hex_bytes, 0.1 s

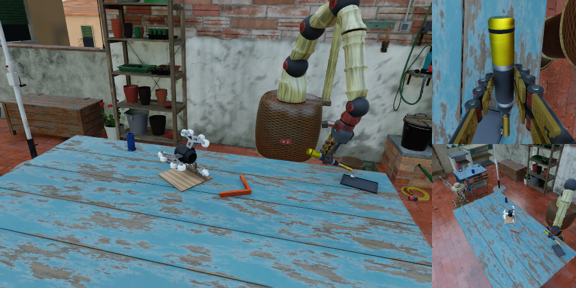R 503 558 1131, -17 94 31, 12 -29 95, 30. Base. Camera 664, 1 41 91, 100 -2 0

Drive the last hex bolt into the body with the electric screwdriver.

82885D8248847C687FFFB800800800
